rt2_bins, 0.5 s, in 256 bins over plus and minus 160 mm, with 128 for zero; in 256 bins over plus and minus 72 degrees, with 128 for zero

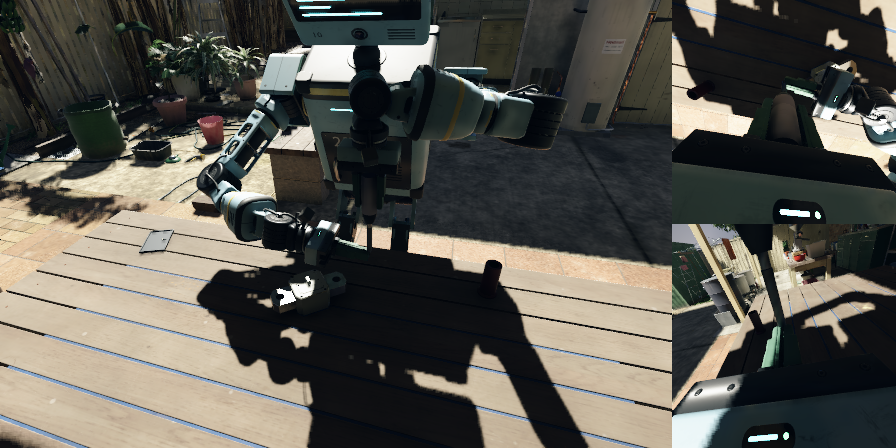R 477 79 178, 0 99 -13, 100 0 0, 3. L 480 90 316, -1 1 -100, 0 -100 -1, 33. Base. Camera 1108 221 690, -79 -26 -55, -28 96 -4

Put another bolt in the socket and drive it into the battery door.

0 128 128 126 128 128 128 241 128 128 128 128 128 128 255 128 128 128
